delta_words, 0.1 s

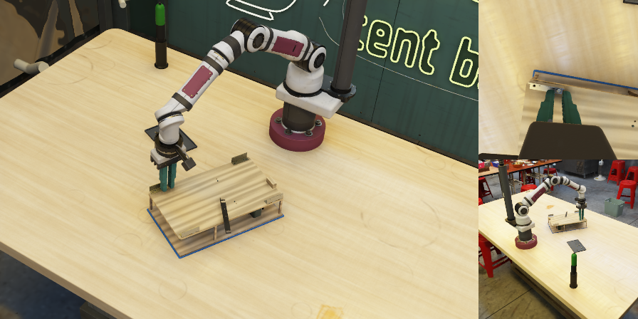R -122 1215 1266, -5 99 10, 81 -2 59, 11. Camera 1301, 4 66 75, 100 -5 0

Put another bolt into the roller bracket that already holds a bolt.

R right 1 up 5 near 2 tipaway 0
